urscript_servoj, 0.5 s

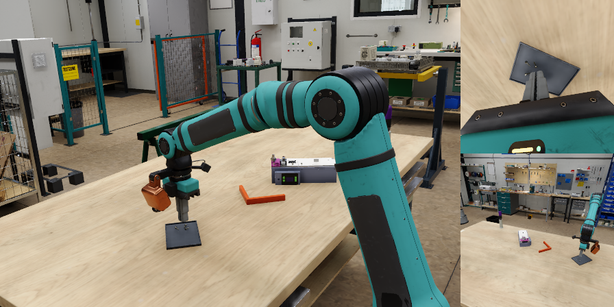R joints 19 15 97 -1 68 -92, 747 -240 810, 0 0 -100, -96 29 0, 2. Base. Camera 74 720 1361, 45 -84 -30, -89 -45 -5
servoj([0.3316, 0.2632, 1.6953, -0.0156, 1.1835, -1.6041])
rq_move(250)
set_base([0.000, 0.000, 0.0000])

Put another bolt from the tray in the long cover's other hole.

servoj([0.3229, 0.2787, 1.6515, -0.0183, 1.2052, -0.7728])
rq_move(234)
set_base([0.000, 0.000, 0.0001])
